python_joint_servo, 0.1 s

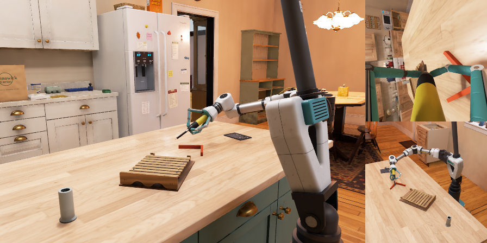R joints 103 62 -103 75 -23 56 -59, 737 -215 100, 27 83 -49, -60 -26 -76, 20, tips 0 -17 166, 14 8 166, -14 8 165. Torso joints 167. Base. Camera -233 832 446, 68 -71 -20, -73 -69 -1
arm.servo_j([1.801, 1.080, -1.805, 1.317, -0.410, 0.973, -1.025])
arm.gripper.move(0.020)
arm.move_thumb(0.000, -0.017, 0.166)
arm.move_index(0.014, 0.008, 0.166)
arm.move_middle(-0.014, 0.008, 0.165)
torso.move(0.167)
base.move(0.000, 0.000, 0.000)

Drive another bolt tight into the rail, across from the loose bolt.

arm.servo_j([1.816, 1.075, -1.811, 1.331, -0.428, 0.961, -1.002])
arm.gripper.move(0.005)
arm.move_thumb(0.000, 0.004, 0.151)
arm.move_index(-0.006, -0.003, 0.151)
arm.move_middle(0.011, -0.010, 0.144)
base.move(0.000, 0.001, 0.000)
